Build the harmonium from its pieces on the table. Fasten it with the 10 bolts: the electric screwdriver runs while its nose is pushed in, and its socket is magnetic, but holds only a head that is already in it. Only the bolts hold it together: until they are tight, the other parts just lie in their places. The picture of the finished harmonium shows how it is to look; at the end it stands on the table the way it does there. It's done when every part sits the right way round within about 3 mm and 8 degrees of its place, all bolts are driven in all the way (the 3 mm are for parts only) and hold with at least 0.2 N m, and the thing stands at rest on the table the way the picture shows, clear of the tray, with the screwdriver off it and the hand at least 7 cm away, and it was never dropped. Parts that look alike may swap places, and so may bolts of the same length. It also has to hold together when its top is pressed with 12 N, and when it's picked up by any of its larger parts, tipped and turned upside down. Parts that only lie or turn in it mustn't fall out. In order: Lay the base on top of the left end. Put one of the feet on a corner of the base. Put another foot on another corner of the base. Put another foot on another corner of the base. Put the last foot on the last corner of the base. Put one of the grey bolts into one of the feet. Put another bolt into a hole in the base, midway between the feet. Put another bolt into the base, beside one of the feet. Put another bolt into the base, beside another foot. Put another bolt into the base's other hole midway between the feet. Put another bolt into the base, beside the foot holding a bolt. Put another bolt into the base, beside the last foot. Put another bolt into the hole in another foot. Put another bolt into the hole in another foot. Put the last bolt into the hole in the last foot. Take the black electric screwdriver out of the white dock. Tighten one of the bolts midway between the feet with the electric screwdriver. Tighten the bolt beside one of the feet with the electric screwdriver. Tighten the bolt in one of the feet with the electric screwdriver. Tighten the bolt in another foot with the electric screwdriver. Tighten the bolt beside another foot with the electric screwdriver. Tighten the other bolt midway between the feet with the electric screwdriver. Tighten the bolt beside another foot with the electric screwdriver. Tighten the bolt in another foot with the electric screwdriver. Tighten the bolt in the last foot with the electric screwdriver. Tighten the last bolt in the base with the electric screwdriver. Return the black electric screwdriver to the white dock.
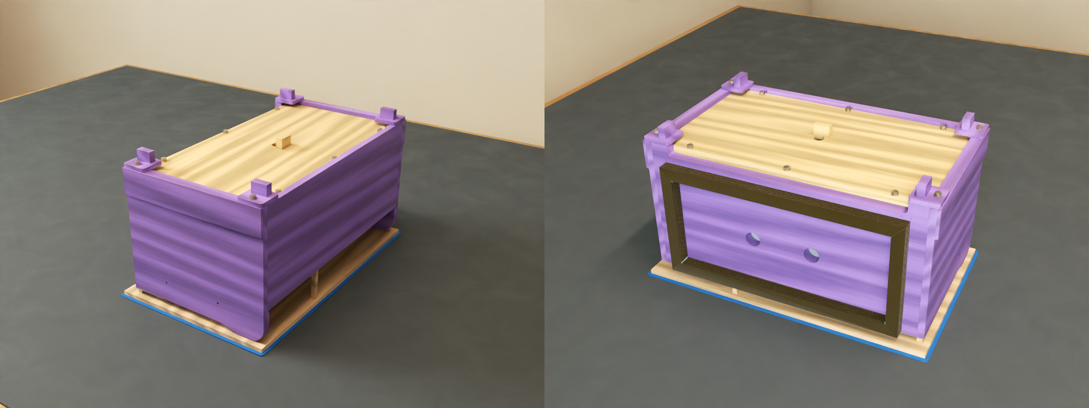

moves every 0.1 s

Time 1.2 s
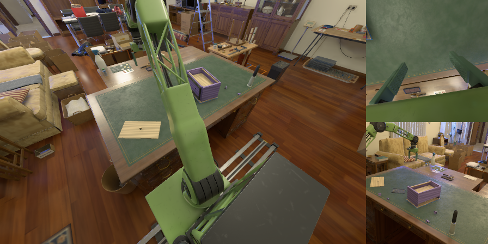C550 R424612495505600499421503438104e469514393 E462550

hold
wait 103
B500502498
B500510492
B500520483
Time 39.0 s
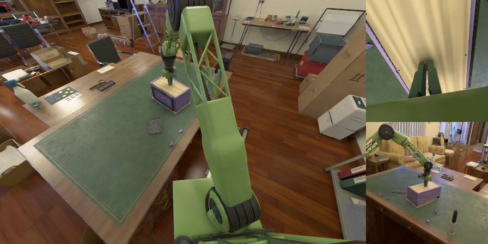C550 R476650473503600500432502426007e506518382 E495550

hold
hold
hold
hold
hold
hold
hold
hold
hold
hold
hold
hold
hold
hold
hold
hold
hold
hold
hold
hold
hold
hold
hold
hold
hold
hold
hold
hold
hold
hold
hold
hold
hold
hold
hold
hold
R500500500500500500500
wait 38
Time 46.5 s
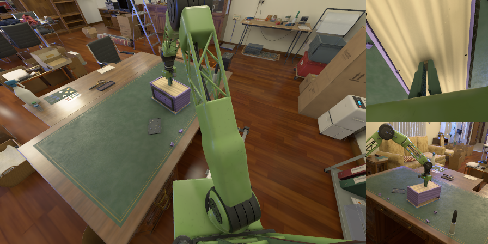C550 R476650473504600500432503426007e506518382 E495550

R500500500500500500514
R500500500500500500506
hold
R500497500
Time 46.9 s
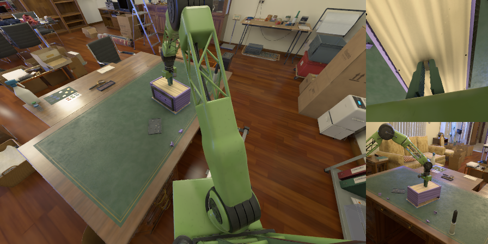C550 R476650473504600500432503426014e506518382 E495550

R500492500
R500486500
R501482501
R507479503500498498500
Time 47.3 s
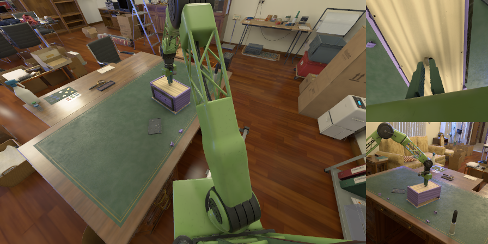C550 R476644473504600500432503426013e507515380 E495550

R517477506500494497513
R529483510500490496500
R542494515500487494500
R548506518500486493500
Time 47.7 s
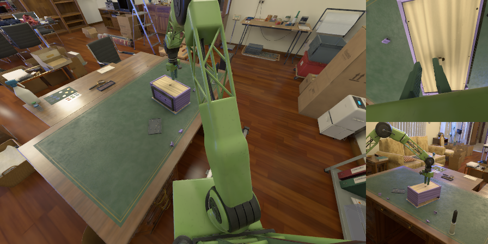C550 R487638478510600501443507418026e512514380 E495550

R549512517499485493500
R549513515499485492500
R549515515498485492500
R549514514498485492500
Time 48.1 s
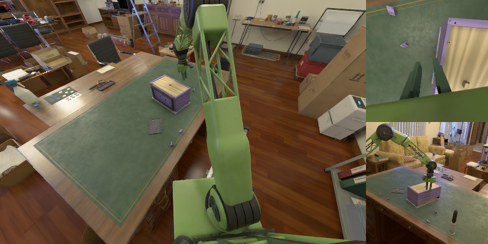C550 R508643485520598503464510407026e520518386 E495550

R550514513498485492500
R549512511497485492500
R550513511496486492500
R545511509496487493500
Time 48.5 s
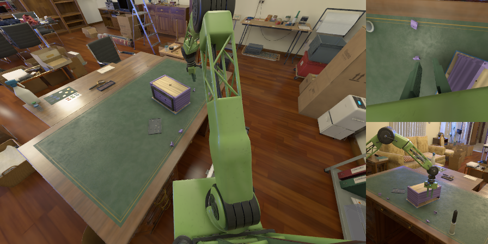C550 R528649490530595503487508401026e527522392 E495550

R538507507497489494500
R527505505498492496500
R518505504499495497500
R512503502499497498500
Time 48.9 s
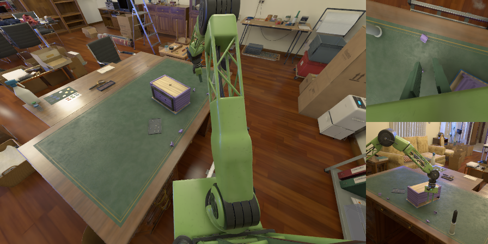C550 R540652493535593504500505400026e532525395 E495550

R509502501499498498500
R507502501
R503500501500499499500
hold
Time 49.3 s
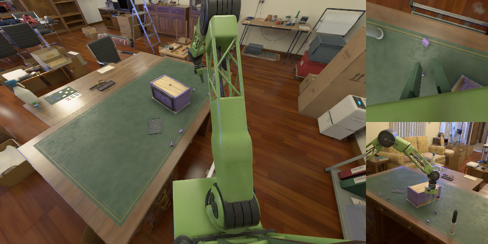C550 R543653493537593504502504400026e533526396 E495550

hold
hold
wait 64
R500498499501501501500
R502493499501503503500
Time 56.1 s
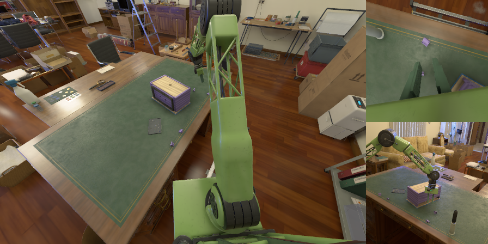C550 R543652493537593504502504400026e534525395 E495550

R505490499503507508500
R509493499506512513500
R512497497509516518500
R514500497510518521500
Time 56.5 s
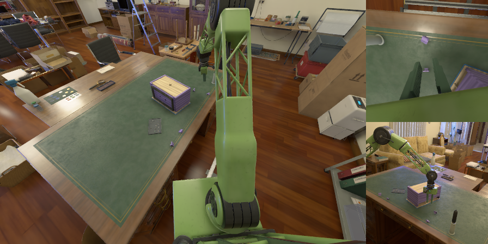C550 R548649492517598509480512403026e542520392 E495550

R515504498510519522500
R514508499510518521500
R513510498509517519500
R512511498508515517500
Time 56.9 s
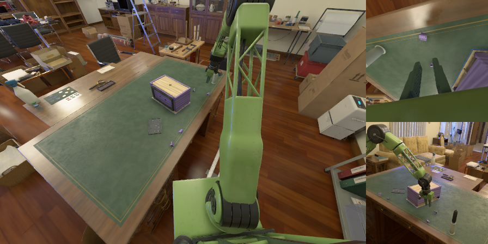C550 R555652491492597521452515414026e555516388 E495550

R510512499507513516500
R509512499507512514513
R509513499506511513500
R509514499506510512500
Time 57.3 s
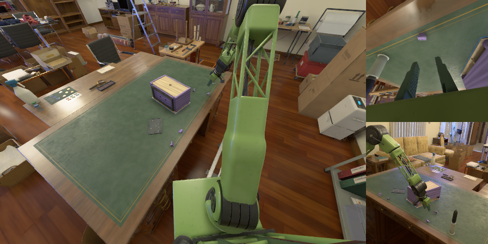C550 R560657491477592533435510425039e564517388 E495550

R509516499505510511500
R507518498505510510500
R507521499505509510500
R507524500504508509500
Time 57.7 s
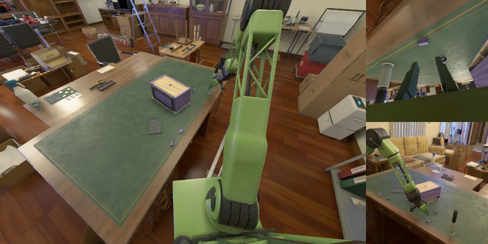C550 R564666490469585543424505435039e571521391 E495550

R506526500503506507500
R504522500503504505500
R501517499
R500511500501501501500
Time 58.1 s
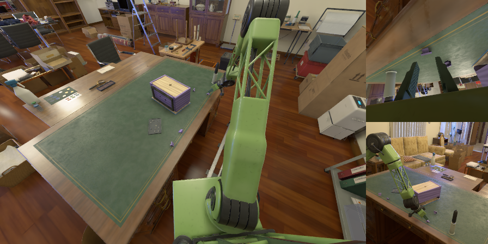C550 R565674490466582547420502440039e575527396 E495550

R499507500
R500505500
hold
hold
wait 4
